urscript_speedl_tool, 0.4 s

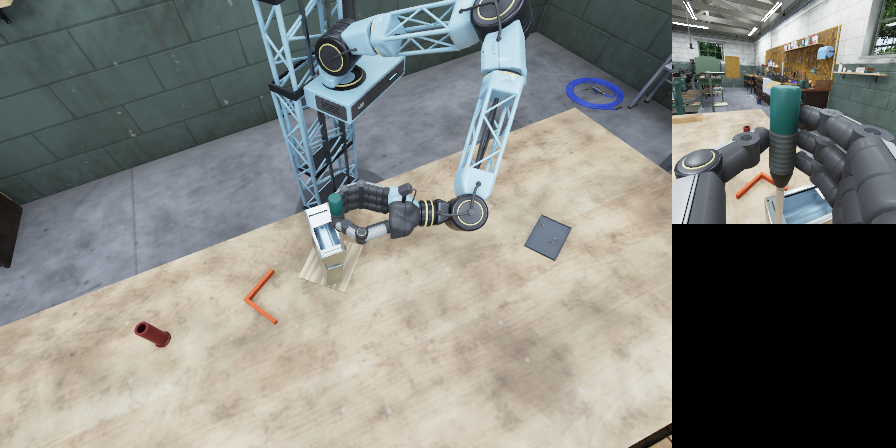R -49 610 448, -100 -4 5, 5 0 100, 25, tips 0 -26 175, 30 23 178, 0 23 178, -30 23 178. Base. Camera 970, -8 82 56, 100 10 0

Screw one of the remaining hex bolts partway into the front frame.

speedl(in_tool([0.001, 0.000, 0.000, 0.00, 0.00, 0.00]), a=5)
rq_move(237)
set_thumb([0.000, 0.000, 0.000])
set_index([0.000, 0.000, 0.000])
set_middle([0.000, 0.000, 0.000])
set_ring([0.000, 0.000, 0.000])
set_base([0.000, 0.000, 0.000])
